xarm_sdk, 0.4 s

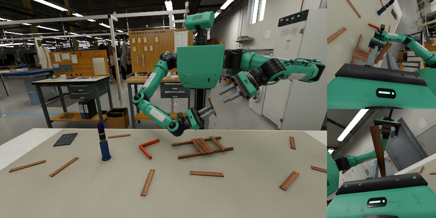R 538 105 236, -21 84 50, 82 43 -38, 19. L 584 154 318, 1 -83 -56, -64 -43 63, 32. Base. Camera 1326 106 515, -90 -29 -33, -30 95 -4
right.set_servo_cartesian([538.4, 104.7, 235.7, -37.5, -51.1, -31.5])
right.set_gripper_position(151)
left.set_servo_cartesian([583.9, 154.0, 317.6, 131.5, -32.5, -24.9])
left.set_gripper_position(251)
base.move(0.0, 0.0, 0.0)

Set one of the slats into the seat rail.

right.set_servo_cartesian([527.5, 111.3, 205.8, 18.6, -75.2, -75.9])
right.set_gripper_position(0)
left.set_servo_cartesian([602.6, 219.1, 288.8, 142.3, -30.9, -29.7])
left.set_gripper_position(351)
